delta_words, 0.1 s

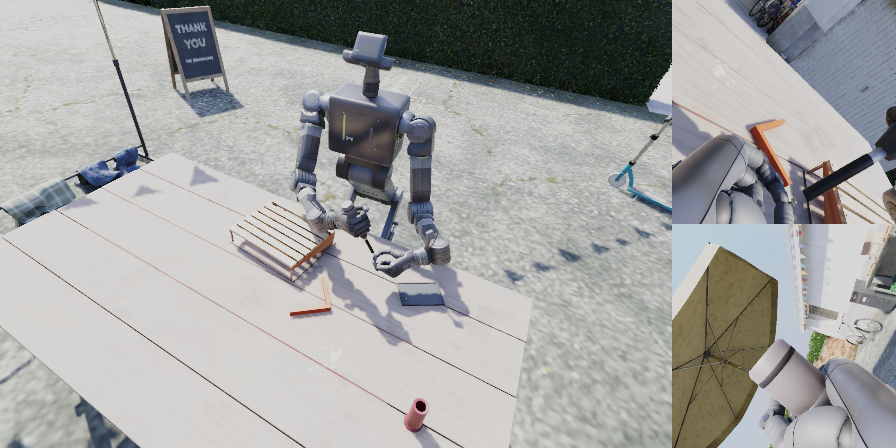R 145 635 820, 86 -51 6, 1 -10 -99, 0, tips 36 63 103, 20 36 71, 6 34 70, -9 30 67, -21 29 65. L 168 836 826, -86 13 48, 45 -22 86, 0, tips 18 -41 105, 19 -54 107, 7 -45 62, -10 -43 56, -22 -42 51. Base. Camera 948, 3 65 76, 100 -5 0

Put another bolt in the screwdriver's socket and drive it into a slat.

R up 1 tipaway 0t498503498i501510486m499509488r498513485l499510482 L left 1 up 6t500496499i501505496m500501501r500500500l501501500 B500500500
